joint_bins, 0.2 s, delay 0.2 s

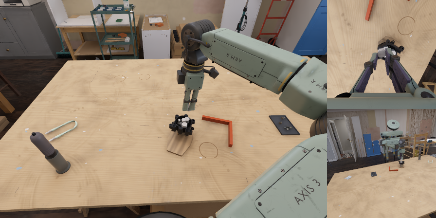R joints 69 111 -81 104 -68 93 123, 686 -112 158, 0 1 -100, -100 -7 -1, 19. Torso joints 579. Base. Camera 239 -3 553, 73 -3 -68, -4 -100 0

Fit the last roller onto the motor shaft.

126 131 124 134 129 123 174 21 128 128 128 128
